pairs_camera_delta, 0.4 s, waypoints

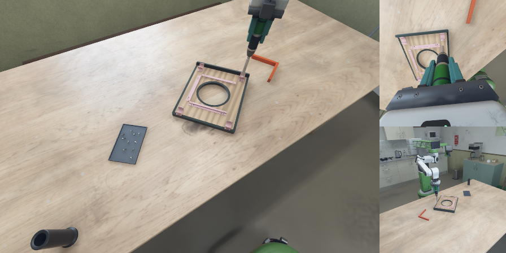R 218 -296 557, -1 52 85, 97 22 -13, 31. Base. Head -31 59. Camera 559, 0 -51 -86

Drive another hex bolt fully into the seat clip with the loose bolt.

position x=+13 y=-1 z=+19 rotation rx=+0.7 ry=+0.6 rz=-0.1 grip=-30 | base forward=+0 left=+0 turn_left=+0.0
